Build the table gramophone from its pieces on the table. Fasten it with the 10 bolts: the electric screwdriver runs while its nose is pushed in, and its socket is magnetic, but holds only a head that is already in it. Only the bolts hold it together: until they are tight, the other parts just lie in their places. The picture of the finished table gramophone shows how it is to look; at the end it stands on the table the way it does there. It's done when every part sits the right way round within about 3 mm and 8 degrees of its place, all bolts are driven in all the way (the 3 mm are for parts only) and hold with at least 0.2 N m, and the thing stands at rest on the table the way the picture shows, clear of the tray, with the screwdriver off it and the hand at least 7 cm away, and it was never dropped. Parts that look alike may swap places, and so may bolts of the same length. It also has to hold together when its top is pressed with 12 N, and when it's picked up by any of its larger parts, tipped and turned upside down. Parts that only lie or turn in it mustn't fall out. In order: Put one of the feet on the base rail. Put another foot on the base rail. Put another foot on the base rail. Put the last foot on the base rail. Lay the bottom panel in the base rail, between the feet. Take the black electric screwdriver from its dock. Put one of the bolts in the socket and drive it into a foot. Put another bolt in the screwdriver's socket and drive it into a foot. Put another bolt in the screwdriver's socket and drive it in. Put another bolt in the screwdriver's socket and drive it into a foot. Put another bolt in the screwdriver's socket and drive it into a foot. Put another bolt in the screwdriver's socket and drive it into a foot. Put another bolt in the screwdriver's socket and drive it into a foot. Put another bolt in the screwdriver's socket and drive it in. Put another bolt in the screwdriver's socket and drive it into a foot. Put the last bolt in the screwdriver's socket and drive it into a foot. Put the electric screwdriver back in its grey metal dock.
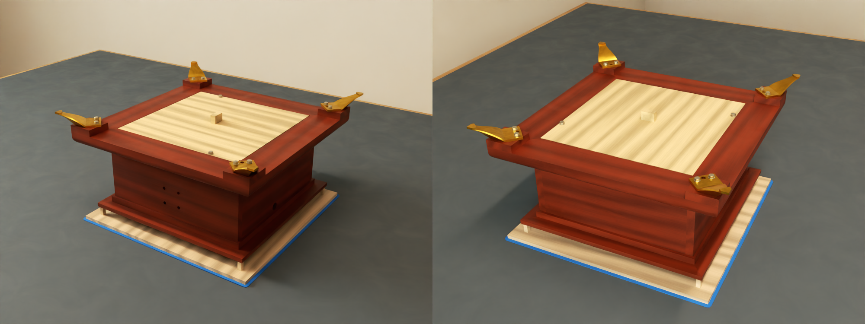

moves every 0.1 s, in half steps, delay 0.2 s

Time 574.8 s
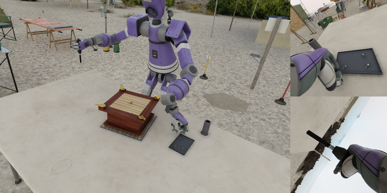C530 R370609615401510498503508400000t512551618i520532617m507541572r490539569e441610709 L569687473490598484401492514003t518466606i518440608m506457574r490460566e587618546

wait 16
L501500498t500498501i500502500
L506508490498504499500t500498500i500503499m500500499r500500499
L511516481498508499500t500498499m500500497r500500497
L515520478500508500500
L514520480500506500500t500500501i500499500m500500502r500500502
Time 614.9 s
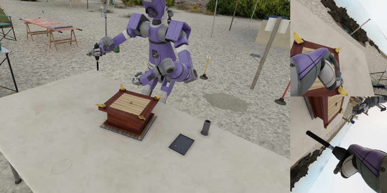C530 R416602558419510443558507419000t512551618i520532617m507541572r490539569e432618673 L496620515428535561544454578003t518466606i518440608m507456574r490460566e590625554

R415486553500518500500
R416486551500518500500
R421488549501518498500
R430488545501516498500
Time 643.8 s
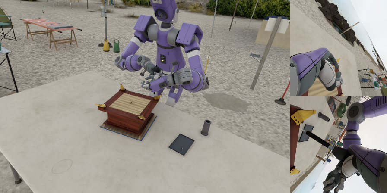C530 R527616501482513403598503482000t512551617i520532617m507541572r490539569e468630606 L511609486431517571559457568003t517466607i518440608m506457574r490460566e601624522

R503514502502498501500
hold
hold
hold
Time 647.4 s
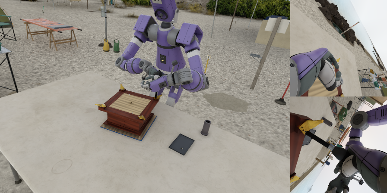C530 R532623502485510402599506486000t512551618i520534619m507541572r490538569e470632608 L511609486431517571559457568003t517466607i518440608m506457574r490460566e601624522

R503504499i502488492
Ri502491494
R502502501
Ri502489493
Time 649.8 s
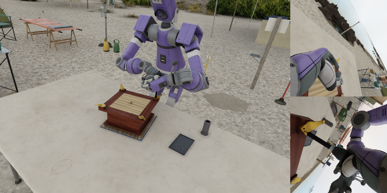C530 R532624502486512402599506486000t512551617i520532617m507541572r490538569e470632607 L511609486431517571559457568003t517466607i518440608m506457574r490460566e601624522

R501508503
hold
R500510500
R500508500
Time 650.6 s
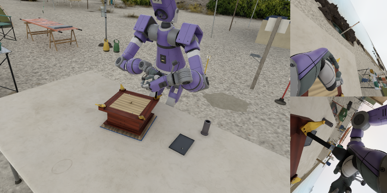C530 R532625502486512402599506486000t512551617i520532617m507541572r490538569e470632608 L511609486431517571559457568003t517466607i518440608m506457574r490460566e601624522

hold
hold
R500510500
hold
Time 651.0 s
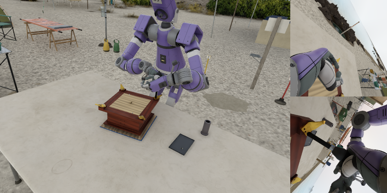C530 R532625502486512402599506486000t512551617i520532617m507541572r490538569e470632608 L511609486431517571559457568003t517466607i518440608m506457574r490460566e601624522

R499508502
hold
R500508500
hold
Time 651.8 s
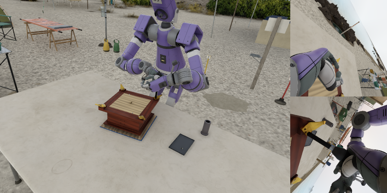C530 R532625502486512402599506486000t512551617i520532617m507541572r490538569e470632608 L511609486431517571559457568003t517466607i518440608m506457574r490460566e601624522

hold
hold
hold
hold
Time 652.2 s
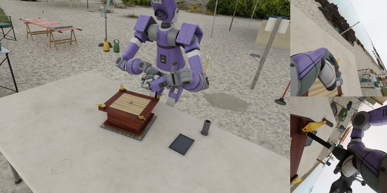C530 R532625502486512402599506486000t512551617i520532617m507541572r490538569e470632608 L511609486431517571559457568003t517466607i518440608m506457574r490460566e601624522

hold
hold
hold
hold
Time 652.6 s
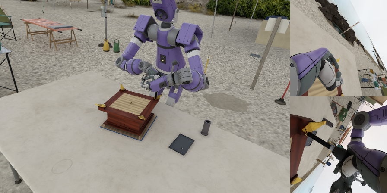C530 R532625502486512402599506486000t512551617i520532617m507541572r490538569e470632608 L511609486431517571559457568003t517466607i518440608m506457574r490460566e601624522

hold
hold
hold
R499510502i502491495
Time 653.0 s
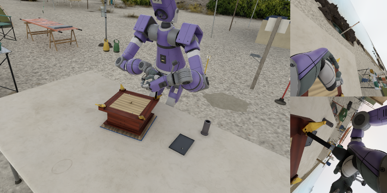C530 R532625502486512402599506486000t512551617i520532617m507541572r490539569e470632608 L511609486431517571559457568003t517466607i518440608m506457574r490460566e601624522

Ri502491494
R500508500i502489493e468472487
R500506500i503487491
R500498500i502489493
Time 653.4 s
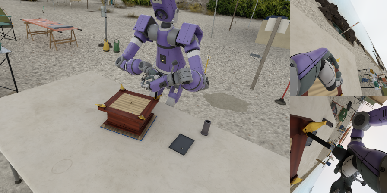C530 R532625502486512402599506486000t512551617i520534619m507541572r490539569e470632608 L511609486431517571559457568003t517466607i518440608m506457574r490460566e601624522

R502490501
R501482503
R501476503i503487491
R499472502
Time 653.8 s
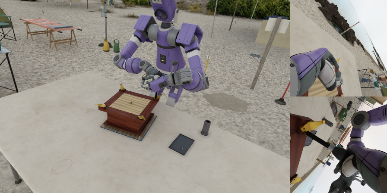C530 R532624502485512402599507486000t512551618i520534619m507541572r490538569e465627605 L511609486431517571559457568003t517466607i518440608m506457574r490460566e601624522

R498482499
Ri502490494
hold
Ri502488492
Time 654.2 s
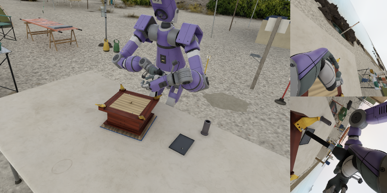C530 R532620502485511402599506486000t512551618i520532617m507541572r490539569e464626604 L511609486431517571559457568003t517466607i518440608m506457574r490460566e601624522

Ri503486490
Ri503487491
hold
Ri502490494
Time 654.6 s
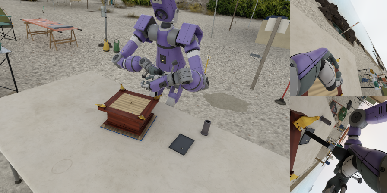C530 R532620502485511402599506486000t512551618i520533618m507541572r490539569e464626604 L511609486431517571559457568003t517466607i518440608m506457574r490460566e601624522

hold
Ri502488492
Rt517517490i503486490
Ri503487491
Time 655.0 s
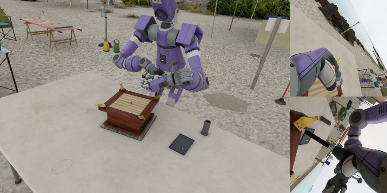C530 R532620502485511402599506486000t512551618i520535619m507541572r490539569e464626604 L511609486431517571559457568003t517466607i518440608m506457574r490460566e601624522

Rt517518490
Ri502490493
hold
Ri502490494
hold
Ri502489492
Rt517517491i503486491
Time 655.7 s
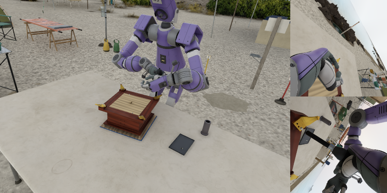C530 R532620502485511402599506486000t512551617i520532617m507541572r490539569e464626604 L511609486431517571559457568003t517466607i518440608m506457574r490460566e601624522

Ri503488492
hold
Ri503487491
Rt517518490
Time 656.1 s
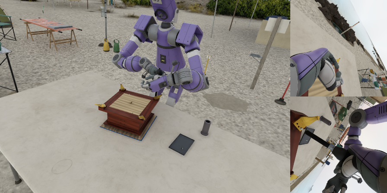C530 R532620502485511402599506486000t512550618i520534619m507541572r490539569e464626604 L511609486431517571559457568003t517466607i518440608m506457574r490460566e601624522

hold
Ri502490493
hold
hold
hold
hold
hold
hold
hold
hold
Ri502491494
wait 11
R496488502
R490474506502502501500
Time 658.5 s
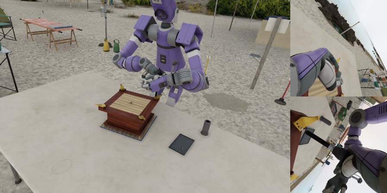C530 R532620502485511402599506486000t512551617i520532617m507541572r490539569e464626604 L511609486431517571559457568003t517466607i518440608m506457574r490460566e601624522

R467470513502508501500
R436478523501516498500
R416484530501520498500
R407484534500522500500
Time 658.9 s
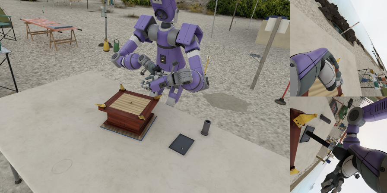C530 R528616503483511402598507483000t512551617i520532617m507541572r490539569e462624604 L511609486431517571559457568003t517466607i518440608m506457574r490460566e601624522

R407484534500522500500
R411486535500522500500
R408486535500522500500
R407486537500522500500
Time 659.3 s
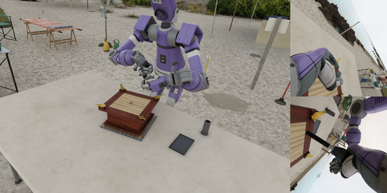C530 R506612511466511406594506467000t512551617i520532617m507541572r490539569e455624617 L511609486431517571559457568003t517466607i518440608m506457574r490460566e601624522

R407486534500522500500
R405486533500522500500
R402486534500524500500
R405486533501524498500
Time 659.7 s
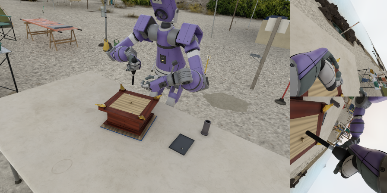C530 R485609519452510413588506452000t512551617i520532617m507541572r490539569e449620630 L511609486431517571559457568003t517466607i518440608m506457574r490460566e601624522

R407486534500522500500
R408486535500522500500
R408484535500522500500
R405484533500522500500
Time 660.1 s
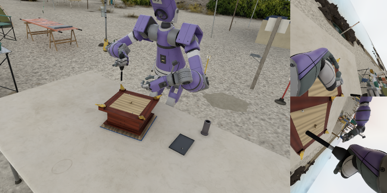C530 R464606527438510422579506438000t512551617i520532617m507541572r490539569e445615643 L511609486431517571559457568003t517466607i518440608m506457574r490460566e601624522

R406486532501522498500
R405486533501524498500
R409486531500522500500
R407486530500522500500
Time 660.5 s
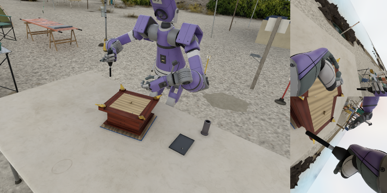C530 R443603535426510433567505426000t512551617i520532617m507541572r490539569e442608654 L511609486431517571559457568003t517466607i518440608m506457574r490460566e601624522

R409488531500522500500
R408486533500522500500
R405484533501524498500
R406482532501522498500
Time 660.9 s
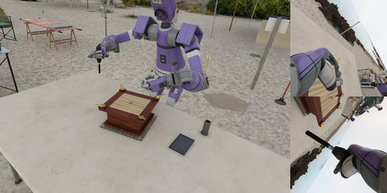C530 R422600542416509446555505416000t512551617i520532617m507541572r490539569e441602660 L511609486431517571559457568003t517466607i518440608m506457574r490460566e601624522

R408482533500520500500
R418486531500520500500
R437490526500516500500
R455492518501512498500
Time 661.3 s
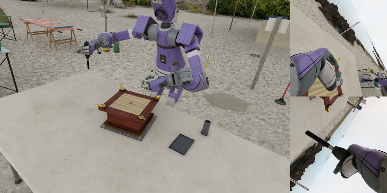C530 R403597549410509458542505410000t512551617i520532617m507541572r490539569e441597664 L511609486431517571559457568003t517466607i518440608m506457574r490460566e601624522

R473496510
hold
hold
hold
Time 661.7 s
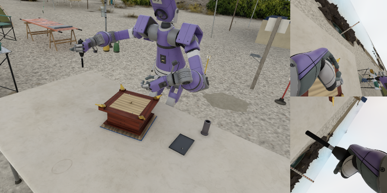C530 R392595553406509466534505406000t512551617i520532617m507541572r490539569e440595665 L511609486431517571559457568003t517466607i518440608m506457574r490460566e601624522

hold
R500498500
B500502500
B501506500
B502510500
B502514500
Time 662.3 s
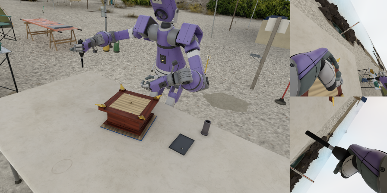C530 R392595553406509466534505406000t512551617i520532617m507541572r490539569e440595664 L511609486431517571559457568003t517466607i518440608m506457574r490460566e601624522

B503518500
B504521500
B504525500
B504527500
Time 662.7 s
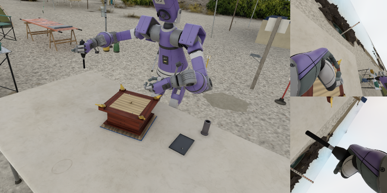C530 R396595549406509466534505406000t512551617i520532617m507541572r490539569e444595660 L515609481431517571559457568003t517466607i518440608m506457574r490460566e605624517

B505530500
B505533500
B506535500
B506536500
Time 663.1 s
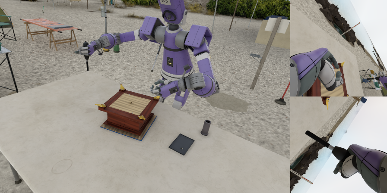C530 R404595540406509466534505406000t512551617i520532617m507541572r490539569e452595651 L523609473431517571559457568003t517466607i518440608m506457574r490460566e613624509

B506537500
B506538499
B506538499
Rm500500497 B506537500
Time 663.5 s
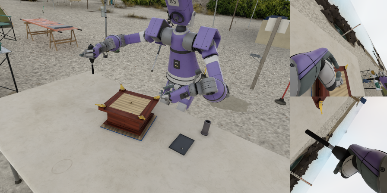C530 R416595527406509466534505406000t512551617i520532617m507541572r490538569e463595640 L535609459431517571559457568003t517466607i518440608m506457574r490460566e624624497

B506537500
B506536500
B506535500
B506532500
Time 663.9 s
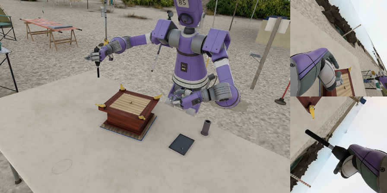C530 R426595516406509467534505406000t512551617i520532617m507541572r490538569e475595628 L545609449431517571560457568003t517466607i518440608m506457574r490460566e635624485

B505530500
B504528500
B504525500
B504521500
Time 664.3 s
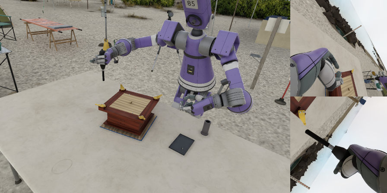C530 R437595504406509467534505406000t512551617i520532617m507541572r490538569e484595617 L556609437431517571560457568003t517466607i518440608m506457574r490460566e645624474

B503517500
B502514500
B501509500
B501506500
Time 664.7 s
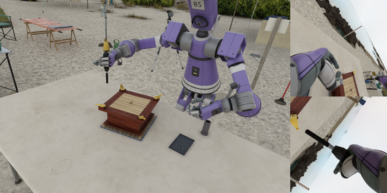C530 R443595498406509467534505406000t512551617i520532617m507541572r490538569e491595610 L562609430431517571560457568003t517466607i518440608m506457574r490460566e651624467

hold
hold
hold
hold
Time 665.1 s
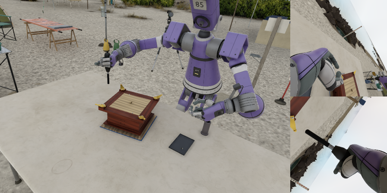C530 R445595496406509467534505406000t512551617i520532617m507541572r490538569e493595607 L564609428431517571560457568003t517466607i518440608m506457574r490460566e653624465

hold
hold
hold
hold
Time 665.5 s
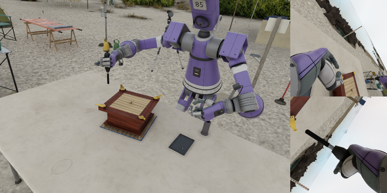C530 R445595496406509467534505406000t512551617i520532617m507541572r490538569e493595608 L563609429431517571560457568003t517466607i518440608m506457574r490460566e653624465

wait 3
R500510500501500498500 L500510500
R500530500502500497500e498528499 L500530500501500498500e507522495
R500548500e497548498 L500548500e512542491
R501554498e494556499 L500552500503500499500e512554486
R500534500499500502500e493550500 L500538500e511548485
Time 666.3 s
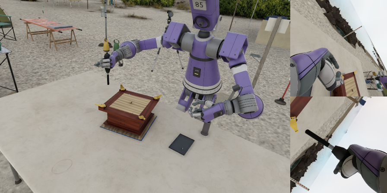C530 R445596496406510467534505406000t512551617i520532617m507541572r490538569e493598607 L563610428431517571560457568003t517466607i518440608m506457574r490460566e654626465

R502526501e495540501 L502528501499500502500e511538488
R502512501499500502500 L502514501
R502498501 L500500500497500501500
R499494502 L501496498
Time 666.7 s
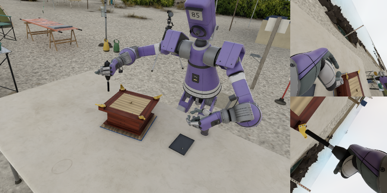C530 R445608496406510467534505406000t512551617i520532617m507541572r490538569e492609607 L563621429431517571559456567003t517466607i518440608m506457574r490460566e657636462

L500502500500500500500
R500502500 L500502500
hold
hold
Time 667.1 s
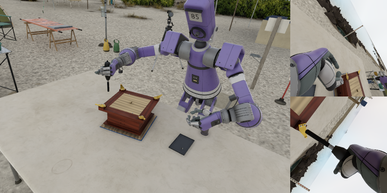C530 R445608496406509466534505406000t512551617i520532617m507541572r490538569e492610607 L563622429431517571559457568003t517466607i518440608m506457574r490460566e657636462

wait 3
Le516494493
Le538472482
Le550452478
Le549440479
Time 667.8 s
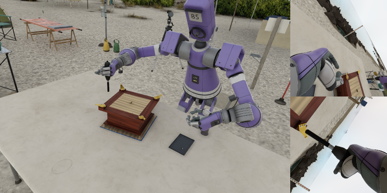C530 R445608496406509466534505406000t512551617i520532617m507541572r490538569e492610607 L563622429431517571559457568003t517466607i518440608m506457574r490460566e658636461

Le543438481
Le536440481
Le530442485
Le522444485
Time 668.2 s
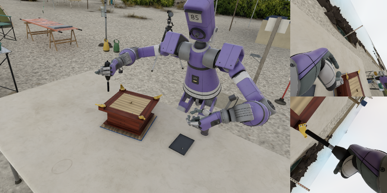C530 R445608496406509466534505406000t512551617i520532617m507541572r490538569e492610607 L563622429432517571560457568003t517466607i518440608m506457574r490460566e668624457

Le519448488
Le513454489
Le510456490
Le508458491
